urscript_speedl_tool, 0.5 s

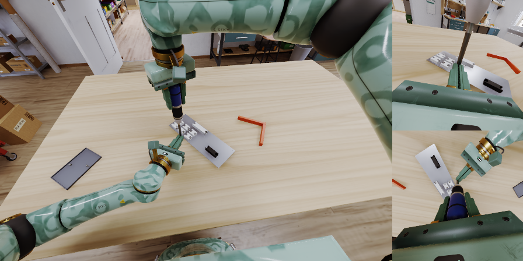R -60 271 328, 0 100 1, -84 1 -54, 33. L -64 446 319, 36 20 91, 93 0 -36, 2. Base. Camera 519, 0 78 63, 100 0 0

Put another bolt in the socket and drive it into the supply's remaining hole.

speedl(in_tool([0.000, 0.000, 0.000, 0.00, 0.00, 0.00]), a=5) # right
rq_move(202) # right
speedl(in_tool([-0.001, -0.001, 0.001, 0.00, 0.00, 0.00]), a=5) # left
rq_move(225) # left
set_base([0.000, 0.000, 0.000])
